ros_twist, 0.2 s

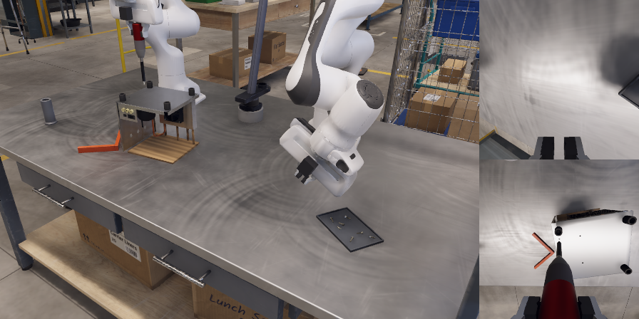R 365 -183 1135, -1 -1 -100, 0 100 -1, 34. L 455 467 875, 0 -48 -88, 5 88 -48, 9. Camera 1266 853 1408, -71 -51 -48, -58 81 0

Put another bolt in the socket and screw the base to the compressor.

right_twist: {linear: {x: 0.000, y: 0.000, z: 0.000}, angular: {x: 0.00, y: 0.00, z: 0.00}}
right_gripper: {position: 0.000}
left_twist: {linear: {x: 0.001, y: 0.104, z: -0.033}, angular: {x: 0.35, y: -0.25, z: -0.56}}
left_gripper: {position: 0.009}
